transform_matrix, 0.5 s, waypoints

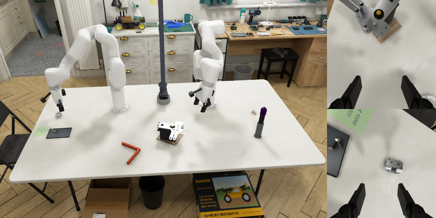R 145 -725 856, 1 0 -100, -89 -46 -1, 66. L 366 205 956, 10 -28 -96, -94 -34 0, 80. Camera 1769 -91 1938, -82 4 -58, 6 100 -2
right matrix: 0.463 -0.886 0.013 0.145 -0.887 -0.463 -0.004 -0.725 0.010 -0.010 -1.000 0.856; gripper: 0.066
left matrix: 0.329 -0.939 0.096 0.366 -0.897 -0.343 -0.277 0.205 0.294 0.005 -0.956 0.956; gripper: 0.080

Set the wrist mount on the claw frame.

right matrix: 0.213 -0.977 -0.005 0.126 -0.977 -0.213 0.005 -0.744 -0.006 0.004 -1.000 0.838
left matrix: 0.330 -0.939 0.096 0.366 -0.897 -0.343 -0.277 0.205 0.293 0.005 -0.956 0.956
